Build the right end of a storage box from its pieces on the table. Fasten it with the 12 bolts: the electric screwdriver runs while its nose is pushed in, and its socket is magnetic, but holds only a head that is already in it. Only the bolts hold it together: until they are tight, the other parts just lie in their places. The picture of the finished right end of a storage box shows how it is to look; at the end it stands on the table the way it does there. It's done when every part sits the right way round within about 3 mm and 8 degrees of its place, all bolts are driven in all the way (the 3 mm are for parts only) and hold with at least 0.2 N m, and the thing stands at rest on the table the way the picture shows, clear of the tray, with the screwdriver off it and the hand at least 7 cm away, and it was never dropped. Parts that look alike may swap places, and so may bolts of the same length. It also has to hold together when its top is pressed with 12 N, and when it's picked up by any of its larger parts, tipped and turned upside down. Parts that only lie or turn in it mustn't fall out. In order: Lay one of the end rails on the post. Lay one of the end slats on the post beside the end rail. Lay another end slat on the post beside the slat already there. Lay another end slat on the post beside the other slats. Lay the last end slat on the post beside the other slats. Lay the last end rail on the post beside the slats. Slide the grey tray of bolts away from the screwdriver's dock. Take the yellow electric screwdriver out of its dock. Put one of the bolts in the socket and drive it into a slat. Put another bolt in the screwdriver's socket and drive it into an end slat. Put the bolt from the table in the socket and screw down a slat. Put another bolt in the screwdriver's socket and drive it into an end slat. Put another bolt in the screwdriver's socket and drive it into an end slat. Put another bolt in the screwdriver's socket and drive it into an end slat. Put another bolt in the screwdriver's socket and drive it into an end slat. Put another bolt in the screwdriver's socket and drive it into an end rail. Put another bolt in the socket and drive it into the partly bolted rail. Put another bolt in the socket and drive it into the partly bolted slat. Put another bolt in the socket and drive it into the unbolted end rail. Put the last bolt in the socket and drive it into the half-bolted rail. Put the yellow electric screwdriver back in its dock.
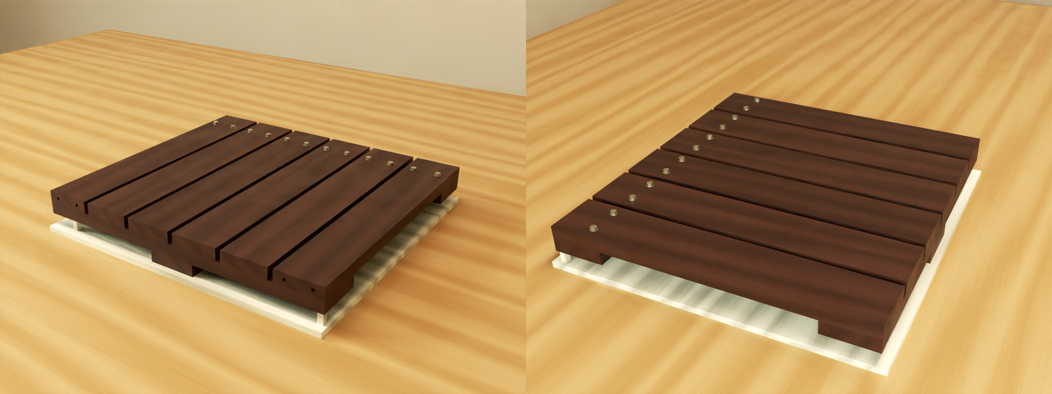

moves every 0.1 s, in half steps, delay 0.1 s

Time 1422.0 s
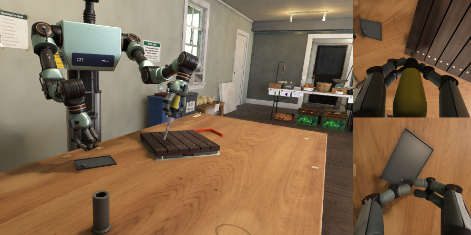C513 R418587478516599498595484474004t500489629i512510630m488510630e363535542 L502553519475595481576531557023t500521645i512480646m488480646e467518594

R492512494491420518500 L496500502
R494508494493434514500
R495506497495452511500
R496504499497470508500
hold
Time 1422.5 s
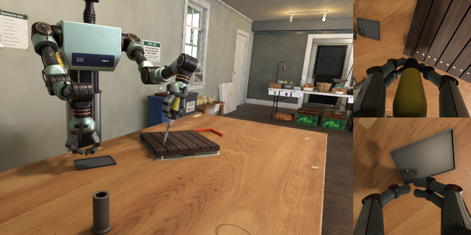C513 R416590476504600498595496531004t500489629i512510630m488510630e367531540 L502554519476595481576531557023t500521645i512480646m488480646e467518594

hold
hold
hold
hold
hold
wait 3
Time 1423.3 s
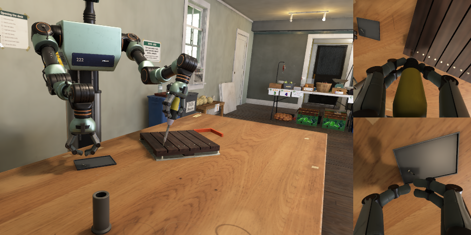C513 R416591475503600497593498536004t500489629i512510630m488510630e368531540 L502554519476595481576531557023t500521645i512480646m488480646e467518594

hold
hold
hold
hold
hold
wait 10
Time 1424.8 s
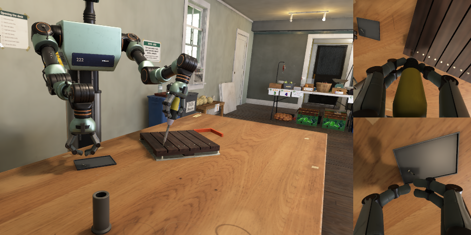C513 R416591475503600497593498536004t500489629i512510630m488510630e368531540 L502554519476595481576531557023t500521645i512480646m488480646e467518594

hold
hold
hold
hold
hold
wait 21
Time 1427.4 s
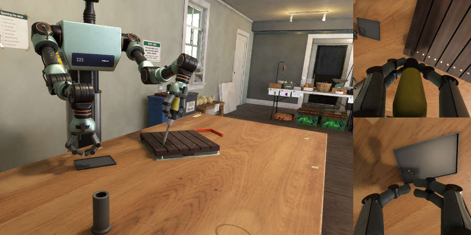C513 R416591475503600497593498536004t500489629i512510630m488510630e368531540 L502554519476595481576531557023t500521645i512480646m488480646e467518594

Lm500517493
hold
hold
hold
hold
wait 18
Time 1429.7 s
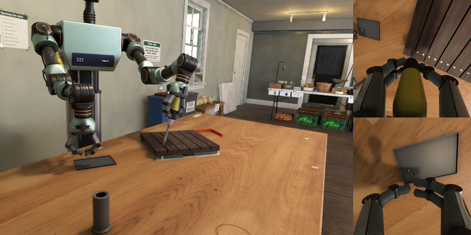C513 R416591475503600497593498536004t500489629i512510630m488510630e368531540 L502554519476595481576531557023t500521645i512480646m488480646e467518594

hold
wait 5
R498506503 L496498502
R497522505500504500500 L492502504499502497500
R496534507500506500500 L491506503
R494538508500506500500 L492504502
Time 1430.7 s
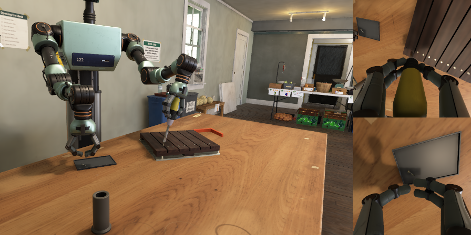C513 R416594476503600498594498534004t500489629i512510630m488510630e368531540 L501555519477595481577530556023t500521645i512480646m488480646e466520594

R497536508 L494502501i500515495
R498528506
R498518503 L498500503
R496512502 L501498503
R497508501t500505500i500495500m500495500 L501498506
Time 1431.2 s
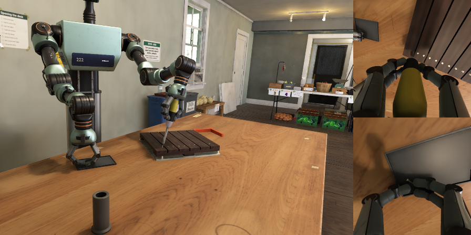C513 R415602477503600498595498533004t500489629i512510630m488510630e368531540 L501556519477595481577530556023t500521645i512480646m488480646e465520594

L503496507
R499500502 L503496507501500498500
Rt500501499i500499499m500499499
R498494503t500506496i500495497m500495497 L496496499503500495500
R498500503t500510493i500492495m500492495 L489494495507500490500m500517494
